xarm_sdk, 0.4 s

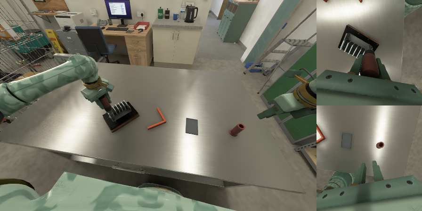R 436 -351 293, 19 7 -98, 35 -94 0, 20. L 442 345 213, 0 0 -100, -92 39 0, 37. Base. Head 10 50. Camera 136 13 626, 63 11 -76, 17 -98 0
right.set_servo_cartesian([435.6, -351.1, 292.8, -179.8, -11.8, 20.2])
right.set_gripper_position(152)
left.set_servo_cartesian([442.3, 345.0, 212.8, 179.9, 0.2, -112.9])
left.set_gripper_position(286)
base.move(0.0, 0.0, 0.0)
head.move(9.9, 49.9)

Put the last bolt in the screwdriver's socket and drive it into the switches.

right.set_servo_cartesian([435.7, -350.5, 293.1, -179.8, -11.8, 20.2])
left.set_servo_cartesian([442.6, 345.0, 209.4, 180.0, 0.1, -112.9])
left.set_gripper_position(209)
